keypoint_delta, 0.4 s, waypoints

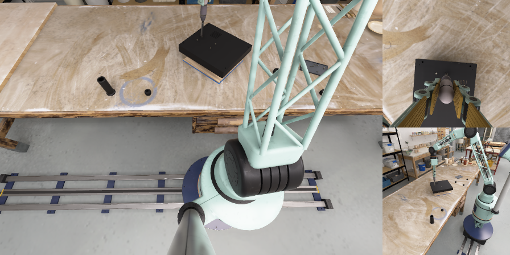R 60 360 820, 0 100 2, 70 -1 71, 31. Base. Head -26 65. Camera 652, 0 91 42, 100 0 0

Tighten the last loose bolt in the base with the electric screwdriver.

R473485472522500522479501478 B500500500
